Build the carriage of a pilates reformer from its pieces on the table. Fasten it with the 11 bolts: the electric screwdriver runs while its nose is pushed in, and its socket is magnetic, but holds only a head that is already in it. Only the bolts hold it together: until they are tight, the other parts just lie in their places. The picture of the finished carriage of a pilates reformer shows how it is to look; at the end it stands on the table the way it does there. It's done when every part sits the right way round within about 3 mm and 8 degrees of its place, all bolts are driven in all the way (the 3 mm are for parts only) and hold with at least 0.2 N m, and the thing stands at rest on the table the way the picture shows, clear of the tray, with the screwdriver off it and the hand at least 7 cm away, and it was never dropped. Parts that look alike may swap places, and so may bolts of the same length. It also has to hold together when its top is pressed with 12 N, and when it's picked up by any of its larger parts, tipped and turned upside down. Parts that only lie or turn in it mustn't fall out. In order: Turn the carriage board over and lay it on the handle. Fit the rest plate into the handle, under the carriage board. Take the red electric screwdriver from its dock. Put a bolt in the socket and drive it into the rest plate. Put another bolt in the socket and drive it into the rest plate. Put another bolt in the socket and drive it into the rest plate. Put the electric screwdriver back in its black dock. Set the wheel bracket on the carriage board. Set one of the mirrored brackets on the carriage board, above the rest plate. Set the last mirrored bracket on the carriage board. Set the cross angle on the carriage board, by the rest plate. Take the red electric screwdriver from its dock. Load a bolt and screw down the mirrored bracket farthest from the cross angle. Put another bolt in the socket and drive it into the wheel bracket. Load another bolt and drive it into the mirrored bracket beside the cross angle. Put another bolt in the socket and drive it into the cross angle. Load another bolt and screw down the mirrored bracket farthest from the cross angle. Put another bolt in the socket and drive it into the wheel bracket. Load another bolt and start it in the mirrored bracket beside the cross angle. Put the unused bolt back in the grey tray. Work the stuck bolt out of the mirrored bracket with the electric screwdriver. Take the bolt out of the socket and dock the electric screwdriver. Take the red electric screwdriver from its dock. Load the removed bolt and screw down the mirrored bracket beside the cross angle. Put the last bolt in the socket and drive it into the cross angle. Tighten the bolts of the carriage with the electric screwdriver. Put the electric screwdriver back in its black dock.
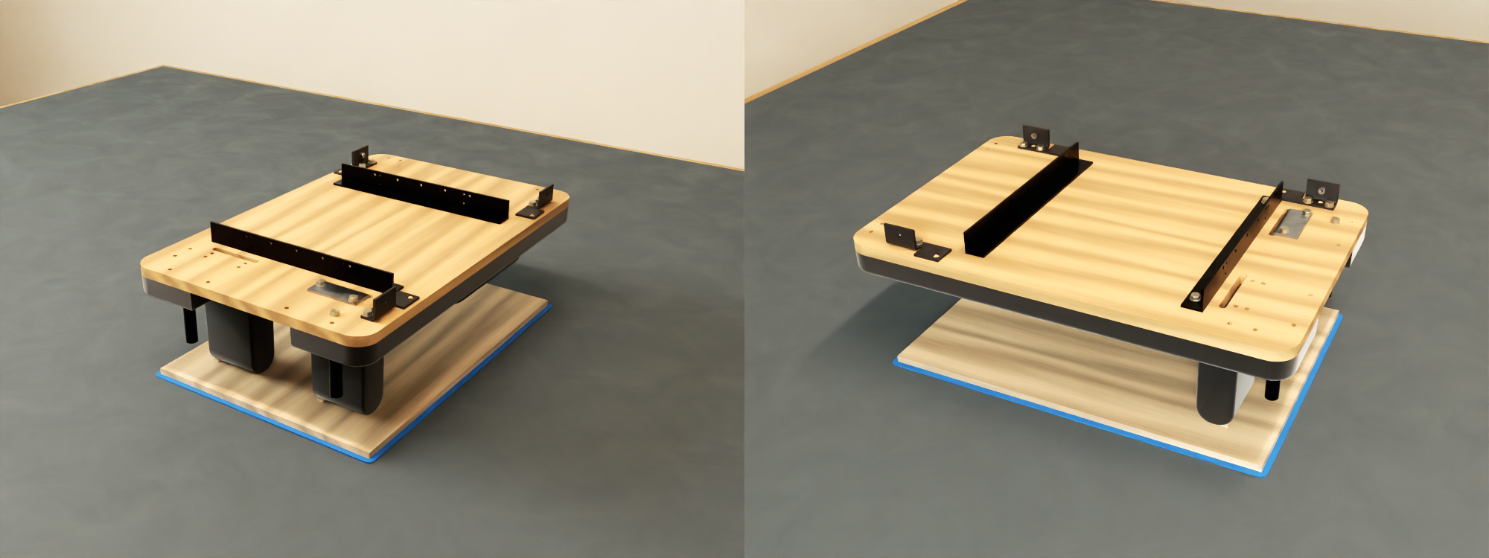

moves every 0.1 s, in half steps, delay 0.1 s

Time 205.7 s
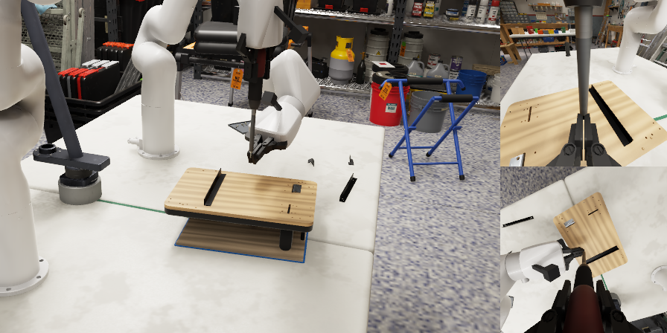C524 R505565514499600500451499413034e416514458 L507612517453535419413499550002e474521617

R502500501500454500500
R502500501500454500500
R502502501500456500500
R500500500500460500500
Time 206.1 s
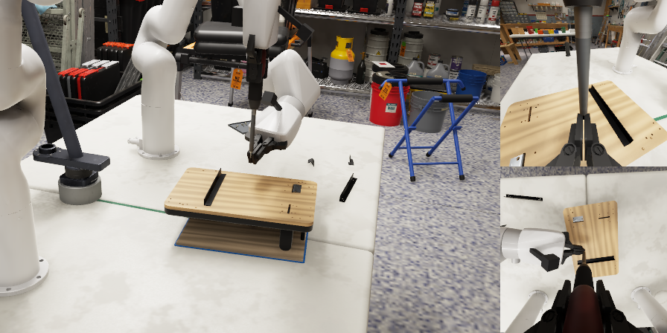C524 R505565514499600499479499402034e417515458 L507612517453535419413499550002e474521617

R500500500500466500500
R500500500501478498500
R501500498501490498500
hold
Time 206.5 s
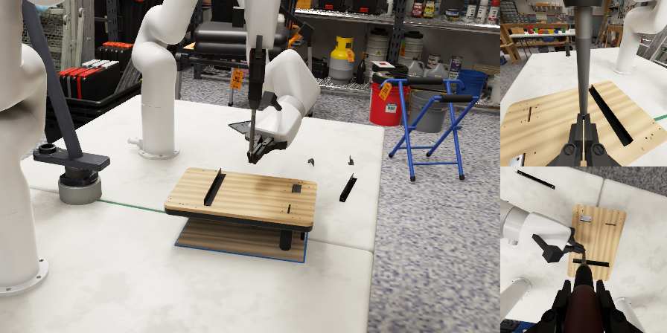C524 R505565514499600500500500400034e416515458 L507612517453535419413499550002e474521617

hold
hold
hold
hold
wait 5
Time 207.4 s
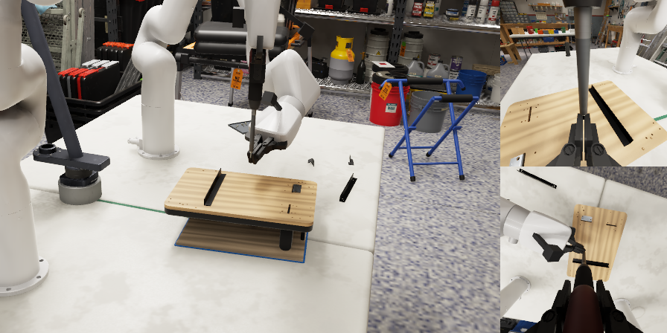C524 R505565514499600500500500400034e416515458 L507612517453535419413499550002e474521617

hold
hold
hold
hold
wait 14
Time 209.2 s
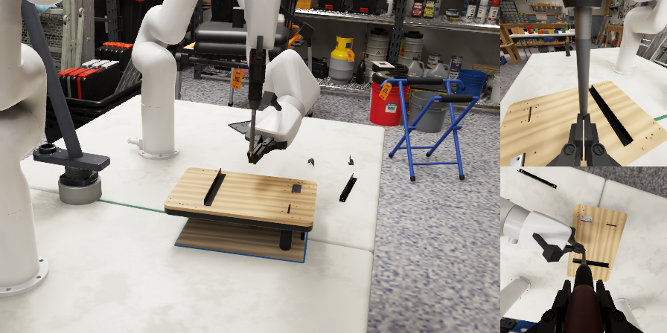C524 R505565514499600500500500400034e416515458 L507612517453535419413499550002e474521617

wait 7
L500500500
L500502500
L500504500
L500504500
hold
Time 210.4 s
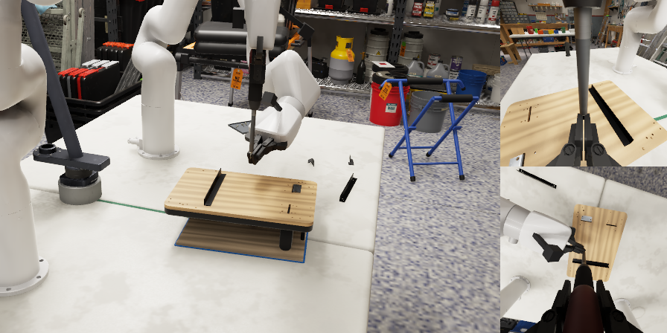C524 R505565513499600500500500400034e416514458 L507613517453535419414499550002e474521618

L500502500
R499498502
hold
hold
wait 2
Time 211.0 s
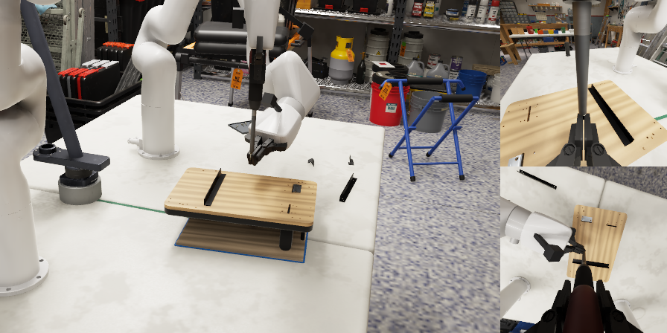C524 R505565514500600500500500400034e416514458 L507613517453535419414499550002e474521618

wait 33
L500498500
L502496501
L503496502
L505498503
hold
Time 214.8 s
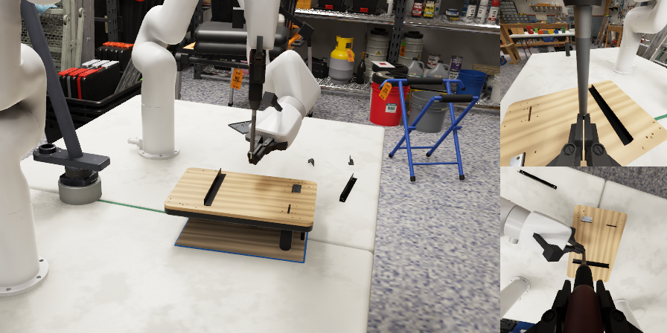C524 R505565514500600500500500400034e416514458 L507612517453535419414499550002e474521618

L503500502
R500498500499500502500
hold
R500498500
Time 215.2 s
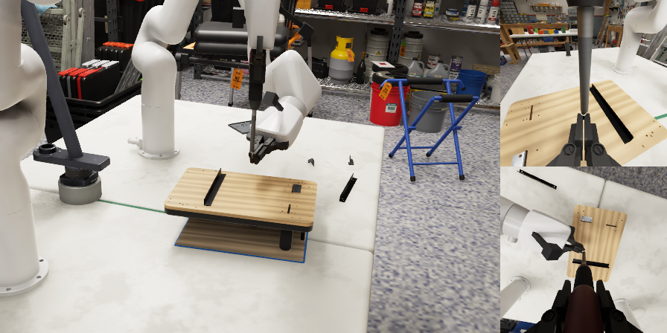C524 R505565514499600500500500400034e416515458 L508612518453535419414499550002e474521618

L497500501
Le495496493
L497498501
hold
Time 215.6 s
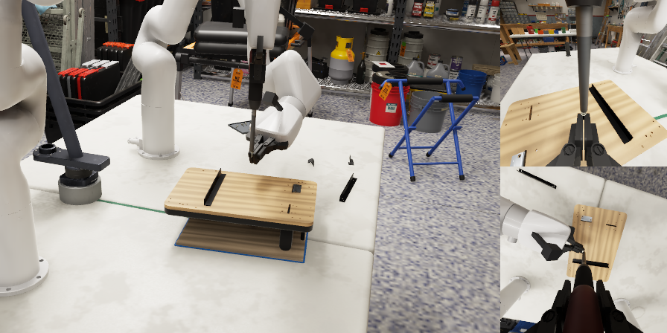C524 R505565514499600500500500400034e416515458 L507612518453535419413499550002e474521617

R500500500 L497500501
L497500498
hold
L500500496
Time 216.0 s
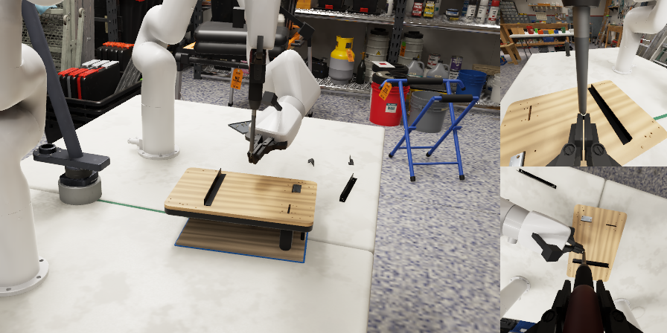C524 R505565514499600499500499400034e416515458 L507612518453535419413499550002e473521617

hold
L501500498
hold
L503498502
L503500502
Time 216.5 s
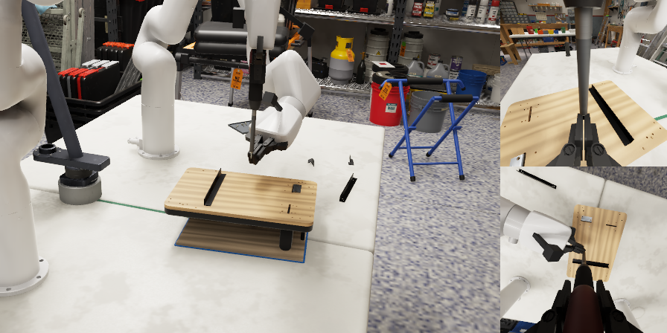C524 R505565514499600500500500400034e416515458 L507612517453535419414499550002e474521617

L503500502
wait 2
L500498500
R498498499500512500500
R500498500500530500500 L497498501
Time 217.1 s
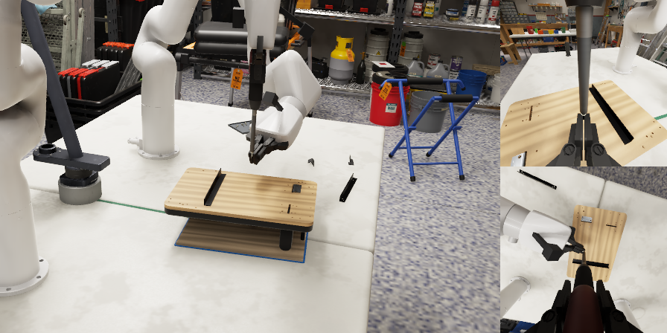C524 R505565514499600500497500400034e416514458 L508612518453535419413499550002e474521617

R500500500500542500500
R500500500500546500500
R500500500498546499500
R498500499498546499500
